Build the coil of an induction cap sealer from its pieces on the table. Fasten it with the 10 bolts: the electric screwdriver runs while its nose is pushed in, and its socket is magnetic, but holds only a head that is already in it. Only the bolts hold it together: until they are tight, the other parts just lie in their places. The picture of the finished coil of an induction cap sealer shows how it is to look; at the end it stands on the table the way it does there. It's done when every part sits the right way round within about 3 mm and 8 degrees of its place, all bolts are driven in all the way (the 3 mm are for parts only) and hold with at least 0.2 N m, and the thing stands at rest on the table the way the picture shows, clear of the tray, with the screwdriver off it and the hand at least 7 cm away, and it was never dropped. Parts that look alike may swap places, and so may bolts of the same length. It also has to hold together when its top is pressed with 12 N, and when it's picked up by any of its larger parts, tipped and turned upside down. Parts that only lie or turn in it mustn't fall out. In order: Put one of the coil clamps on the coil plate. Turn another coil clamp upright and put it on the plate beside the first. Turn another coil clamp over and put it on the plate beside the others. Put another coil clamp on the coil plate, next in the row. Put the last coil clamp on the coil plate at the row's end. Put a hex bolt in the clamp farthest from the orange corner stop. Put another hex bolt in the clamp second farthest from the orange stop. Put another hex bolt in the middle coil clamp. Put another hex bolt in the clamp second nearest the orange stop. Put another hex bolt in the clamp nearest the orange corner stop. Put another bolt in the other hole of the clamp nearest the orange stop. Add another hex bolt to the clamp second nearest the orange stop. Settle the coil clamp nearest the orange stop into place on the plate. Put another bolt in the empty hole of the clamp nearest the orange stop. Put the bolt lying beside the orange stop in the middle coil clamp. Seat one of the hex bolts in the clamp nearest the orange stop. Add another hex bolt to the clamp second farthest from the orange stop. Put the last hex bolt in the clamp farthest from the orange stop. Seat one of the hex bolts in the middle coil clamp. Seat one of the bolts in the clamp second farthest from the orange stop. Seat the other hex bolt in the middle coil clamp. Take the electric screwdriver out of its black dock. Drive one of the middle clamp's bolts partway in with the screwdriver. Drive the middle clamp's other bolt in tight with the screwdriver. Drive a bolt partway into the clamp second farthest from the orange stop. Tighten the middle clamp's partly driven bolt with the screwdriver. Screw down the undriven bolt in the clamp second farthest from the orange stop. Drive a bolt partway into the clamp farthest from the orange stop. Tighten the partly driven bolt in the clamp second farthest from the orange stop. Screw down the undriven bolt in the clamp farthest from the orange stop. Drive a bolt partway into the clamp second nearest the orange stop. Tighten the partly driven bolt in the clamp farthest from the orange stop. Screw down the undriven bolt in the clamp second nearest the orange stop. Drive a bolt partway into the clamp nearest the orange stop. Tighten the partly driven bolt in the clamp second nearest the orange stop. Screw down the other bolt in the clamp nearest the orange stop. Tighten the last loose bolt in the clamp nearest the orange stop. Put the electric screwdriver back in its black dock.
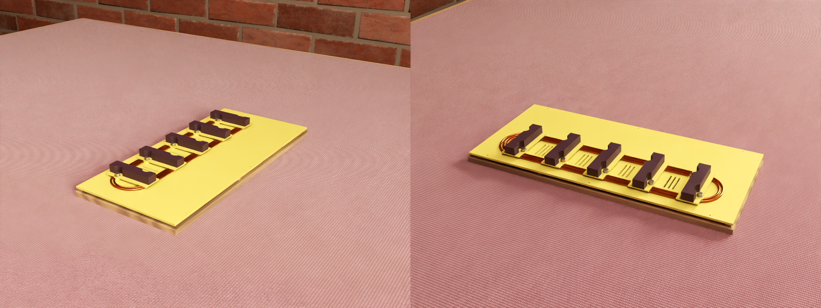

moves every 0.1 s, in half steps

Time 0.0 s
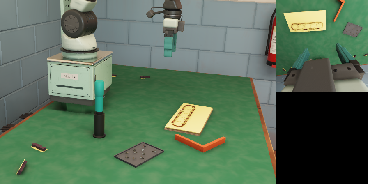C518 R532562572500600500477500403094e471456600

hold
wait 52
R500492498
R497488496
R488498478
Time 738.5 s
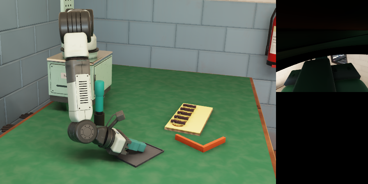C518 R510631513583540539457500590000e451534523

hold
hold
R500500500500500500497
hold
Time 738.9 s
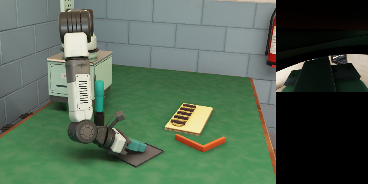C518 R510631513583540539457500590001e451534523

hold
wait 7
R500498500500500500524
R500494500
R500494500
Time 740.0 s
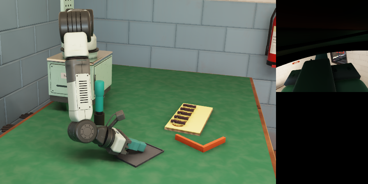C518 R510631513583540539457500590006e451533524

R500496498
hold
hold
hold
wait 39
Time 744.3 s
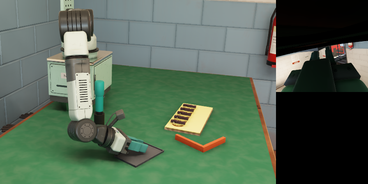C518 R509630513583540539457500590024e451533524

R500494500500498502500
R502488500499492504500
R502488502495476507500
R501494504492458512500
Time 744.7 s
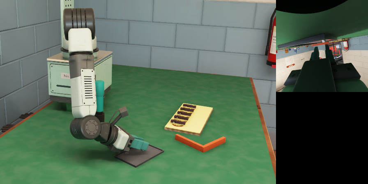C518 R510628513575545548446500584024e454531524

R499498504488448514500
R499498504488444512500
R499498504490444510500
R499498504489442508500
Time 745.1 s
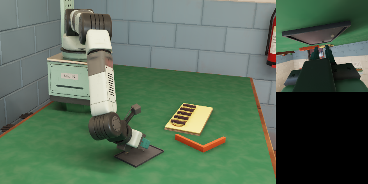C518 R509628514546555570416500555024e466535527

R499500504489442506500
R497498505489442504500
R496498503489444504500
R496500503488444502500
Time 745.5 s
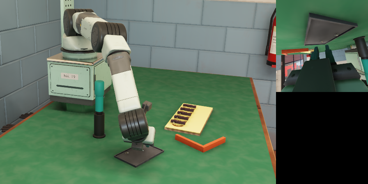C518 R509627514511563577401500514024e477542530

R497500505488444500500
R497500505488442500500
R496500503487444498500
R496500501487444496500
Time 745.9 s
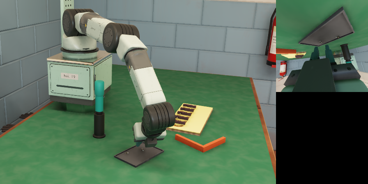C518 R508628515480570568404501472024e487543536

R494500501487442494500
R494502501489444494500
R496502501489442494500
R496500499489444494500
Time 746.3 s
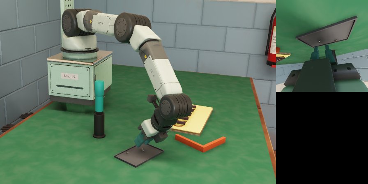C518 R507628515460576551422501438024e496536542

R496500499490444492500
R496500499492442489500
R498500498494442489500
R498500498494444491500
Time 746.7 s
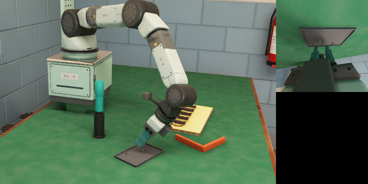C518 R506628515449583523460501408024e502524550

R498502498497442493500
R497502496499442494500
R499502496499442496500
R499500496500442498500
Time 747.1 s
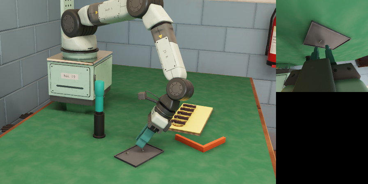C518 R505629514447585499503500400024e506516556

R502500498500440500500
R501500496500440500500
R501502496498444500500
R503502495498444500500
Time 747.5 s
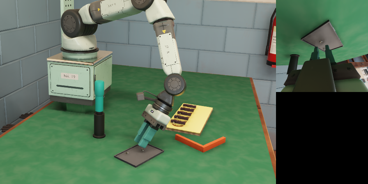C518 R505629513453585476546500411024e509511563

R504500497500442500500
R504500497500442500500
R504502497500442500500
R504502497500444500500
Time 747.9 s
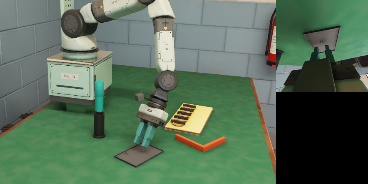C518 R506629513468585458579500439024e513507571

R504502497500442500500
R506502499500440498500
R504504501500442498500
R504502501500444500500e561598619
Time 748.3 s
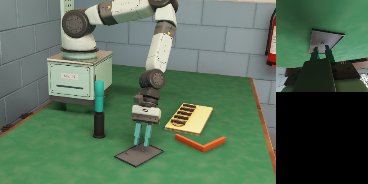C518 R507630513489585449598500479024e524515591

R508500501500442500500
R510500498500440498500
R510502498500442498500
R508504501498442498500
